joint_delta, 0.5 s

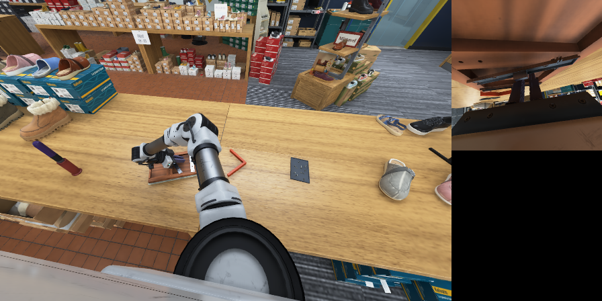R joints -19 92 -126 77 -107 92 147, 703 332 31, 49 -51 -71, 72 70 0, 11. Torso joints 678. Base. Head 9 50. Camera 246 12 705, 64 10 -77, 16 -99 0

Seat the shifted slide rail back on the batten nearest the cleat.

R525531525536526489407500 B500500500
